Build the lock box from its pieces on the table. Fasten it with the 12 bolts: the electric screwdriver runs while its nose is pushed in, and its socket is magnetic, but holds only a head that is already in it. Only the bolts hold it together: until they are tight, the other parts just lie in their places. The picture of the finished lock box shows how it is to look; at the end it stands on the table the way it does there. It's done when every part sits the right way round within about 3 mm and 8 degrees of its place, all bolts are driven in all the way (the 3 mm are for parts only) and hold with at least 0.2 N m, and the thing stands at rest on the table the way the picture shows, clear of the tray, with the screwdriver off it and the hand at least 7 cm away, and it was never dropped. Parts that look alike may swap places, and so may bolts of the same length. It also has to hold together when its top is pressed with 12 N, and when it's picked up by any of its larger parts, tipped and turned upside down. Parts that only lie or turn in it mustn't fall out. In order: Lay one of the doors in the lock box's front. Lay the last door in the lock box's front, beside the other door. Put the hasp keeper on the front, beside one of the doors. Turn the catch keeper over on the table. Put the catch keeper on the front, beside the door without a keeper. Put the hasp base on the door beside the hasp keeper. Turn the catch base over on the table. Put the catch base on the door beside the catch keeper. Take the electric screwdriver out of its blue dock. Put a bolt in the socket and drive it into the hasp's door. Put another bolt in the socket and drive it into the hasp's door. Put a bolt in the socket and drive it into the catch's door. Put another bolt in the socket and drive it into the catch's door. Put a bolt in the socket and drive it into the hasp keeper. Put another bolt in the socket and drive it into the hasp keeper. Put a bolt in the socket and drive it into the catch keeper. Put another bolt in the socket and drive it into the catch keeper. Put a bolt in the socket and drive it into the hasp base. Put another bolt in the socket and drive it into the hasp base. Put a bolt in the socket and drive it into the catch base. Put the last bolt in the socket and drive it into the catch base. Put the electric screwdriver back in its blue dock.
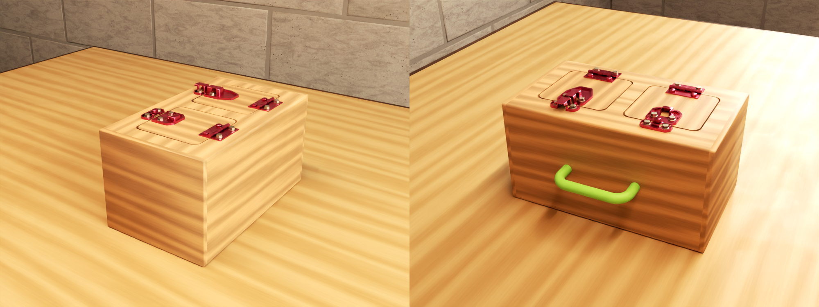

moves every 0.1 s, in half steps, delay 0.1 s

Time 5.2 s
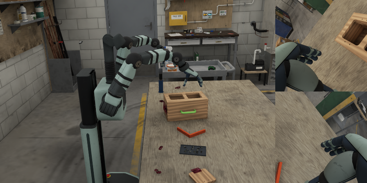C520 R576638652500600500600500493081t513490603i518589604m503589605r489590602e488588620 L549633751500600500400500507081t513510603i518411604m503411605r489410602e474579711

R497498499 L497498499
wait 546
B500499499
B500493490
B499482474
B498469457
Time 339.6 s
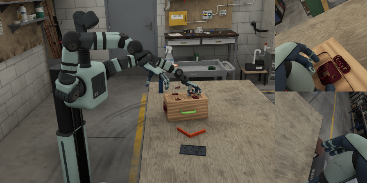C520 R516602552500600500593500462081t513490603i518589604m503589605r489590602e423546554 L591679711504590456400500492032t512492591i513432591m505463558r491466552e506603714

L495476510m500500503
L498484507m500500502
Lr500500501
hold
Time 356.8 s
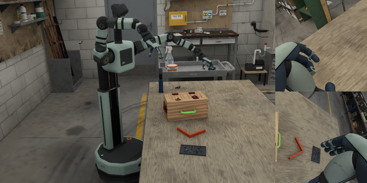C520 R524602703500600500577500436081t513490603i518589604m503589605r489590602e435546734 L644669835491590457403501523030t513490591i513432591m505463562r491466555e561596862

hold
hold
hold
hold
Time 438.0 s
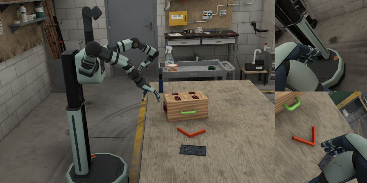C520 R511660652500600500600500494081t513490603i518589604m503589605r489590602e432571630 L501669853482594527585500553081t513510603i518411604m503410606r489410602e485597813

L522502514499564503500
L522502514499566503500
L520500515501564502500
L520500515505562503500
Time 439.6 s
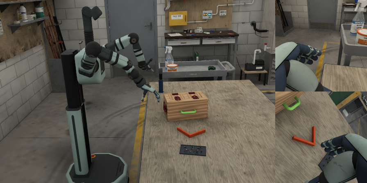C520 R511660651500600500600500494081t513490603i518589604m503589605r489590602e432571630 L521671864573559534536509407081t513510603i518411604m503410606r489410602e486589796

L516504518511558463500
L516506518508558461500
L515506514504558461500e498574577
Re504500501 L513506508500558462500
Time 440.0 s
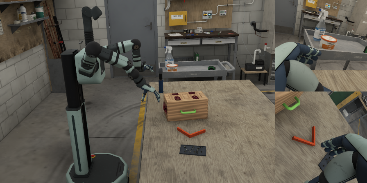C520 R511660651500600500600500494081t513490603i518589604m503589605r489590602e432572630 L525671866594535501497511401081t513510603i518411604m503410606r489410603e487604808

L511504501496558461500
L510504492494560462500
L509510489490558463500
L510508486486558465500
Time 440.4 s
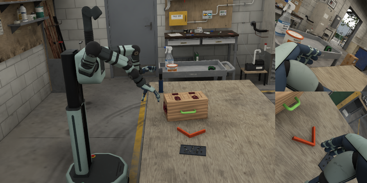C520 R511660652500600500600500494081t513490603i518589604m503589605r489590602e432571630 L528672864591508460460513409081t513510603i518411604m503410606r489410603e485620819

L509506482483556468500
L510502480483550474500
L514500478485538482500e484550503
L516498478489528487500
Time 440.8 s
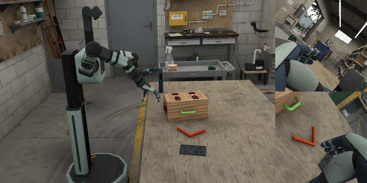C520 R511660652500600500600500494081t513490603i518589604m503589605r489590602e432571630 L529673860572486432433514427081t513510603i518411604m503410606r489410603e481632823

L514496478493516492500
L511494484
L507496489500502500500
hold
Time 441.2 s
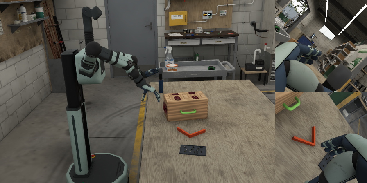C520 R511660652500600500600500494081t513490603i518589604m503589605r489590602e432571630 L532672855560477423424515436081t513510603i518411604m503410606r489410603e479637822

hold
hold
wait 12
L501498496
L505496490
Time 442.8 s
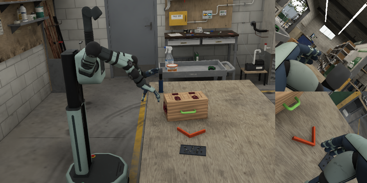C520 R511660652500600500600500494081t513490603i518589604m503589605r489590602e432571630 L533672855560477423424515437081t513510603i518411604m503410606r489410603e480636822

L515492482
L527488472
L535486461499500498500
L540484455
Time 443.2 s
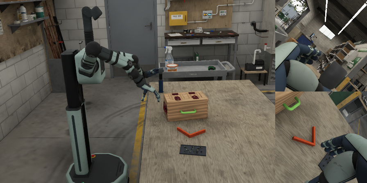C520 R511660652500600500600500494081t513490603i518589604m503589605r489590602e432571630 L537670850560477423424515437081t513510603i518411604m503410606r489410603e481635819

L540482455
L535486459
L528488465
L521490474
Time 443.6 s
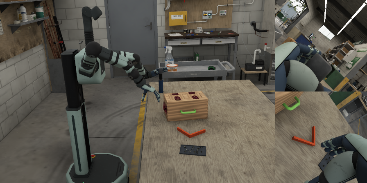C520 R511660651500600500600500494081t513490603i518589604m503589605r489590602e432571630 L546667840560477423424515436081t513510603i518411604m503410606r489410603e485630811

L514492485
L506496492
L501498496
L499498498
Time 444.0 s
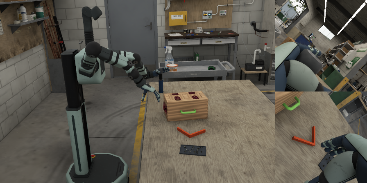C520 R511660651500600500600500494081t513490603i518589604m503589605r489590602e432571630 L548666838560477423424515436081t513510603i518411604m503410606r489410603e486630810

hold
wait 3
Lt500498501i500504501m500501500
Lt505485504i500528502m500515499r500506501
Lt511461500i500551485m501544486r500532498
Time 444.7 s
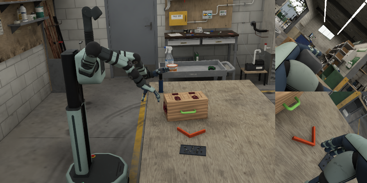C520 R511660652500600500600500494081t513490603i518589604m503589605r489590602e432571630 L548666838560477423424515437078t514507604i518419606m503414606r489411603e486630809

Lt512451492i499550459m501553464r502557472
Lt510455484i498524451m501538454r502550450
Lt506471484i499503467m500513464r502525454
Lt502482486i501497483m500502481r501503472
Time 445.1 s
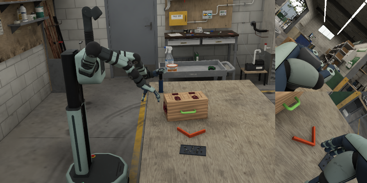C520 R511660652500600500600500494081t513490603i518589604m503589605r489590602e432571630 L549666838560477423424516437000t527459596i517467571m504466570r491470567e486630809

Lt501489491i501498483m500500484r500498484
Lt500490492i501498482m500500483r500497483
Lt500490493i501497481m500499482r500496483
Lt499491493i501496480m500498482r501495482
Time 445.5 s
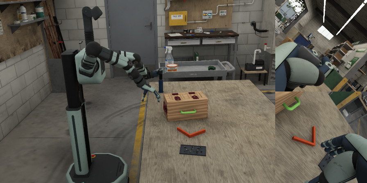C520 R511660652500600500600500494081t513490603i518589604m503589605r489590602e432571630 L549666838559476423424517437000t529452588i517467569m504467567r491471563e486630810

L492494501i500495479m500497481r501494481
L492488503t499491494m500496480
L494480502t499490494i500495478m500495479r500493480
L496470501t499489493r500492480
